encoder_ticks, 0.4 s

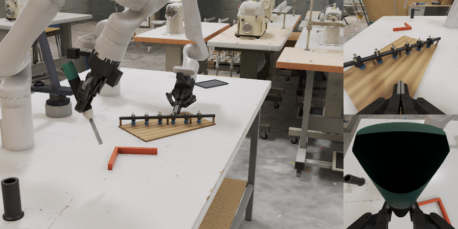R joints 16 35 50 94 -10 86 39, 373 -461 979, -46 -3 -89, -5 100 -1, 30. L joints 1 57 14 119 97 -67 -3, 435 138 789, 1 -82 -58, -100 -1 0, 0. Camera 946 -1486 1326, -30 90 -31, 95 32 1
2234,2446,2617,3114,1936,3025,2491,30,2060,2695,2211,3406,3155,1281,2010,0

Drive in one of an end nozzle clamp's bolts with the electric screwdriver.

2316,2473,2617,3083,1831,3084,2307,0,2065,2706,2210,3405,3144,1293,2015,0
